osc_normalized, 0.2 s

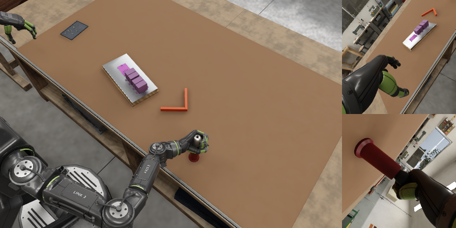R 556 -583 891, 39 -92 -9, 91 40 -12, 0, tips 35 63 101, 20 37 74, 6 38 75, -9 33 71, -22 32 69. L 402 368 1032, -1 0 -100, -90 43 0, 75, tips 15 -2 125, 24 -92 126, 7 -92 125, -10 -40 66, -21 -39 59. Base. Camera 94 -757 1863, 42 35 -84, 63 -77 0

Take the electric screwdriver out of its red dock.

[0.000, -0.002, 0.127, 0.000, 0.000, 0.000, 1.00, 0.000, 0.000, 0.000, 0.000, 0.006, -0.005, -0.002, 0.008, -0.015, -0.002, 0.011, -0.009, 0.002, 0.004, -0.008, 0.000, 0.000, 0.000, 0.000, 0.000, 0.000, -0.56, 0.000, 0.000, 0.000, 0.000, 0.000, 0.000, 0.000, 0.000, 0.000, 0.000, 0.000, 0.000, 0.000, 0.000, 0.000, 0.000, 0.000, 0.000]
